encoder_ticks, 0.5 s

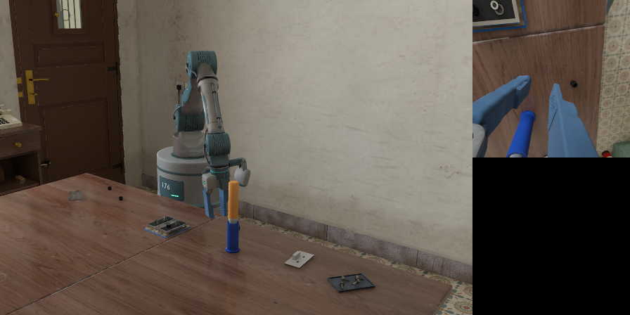R joints -50 44 91 6 46 -18, 402 473 841, -6 3 -100, -90 44 7, 36. Torso joints 142. Base. Camera 1737 1486 1505, -78 -56 -27, -59 81 1
1478,2553,3085,2111,2567,1848,36,142,0,0,2048

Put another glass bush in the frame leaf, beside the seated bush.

1424,2604,3067,2054,2518,1991,21,142,0,0,2048
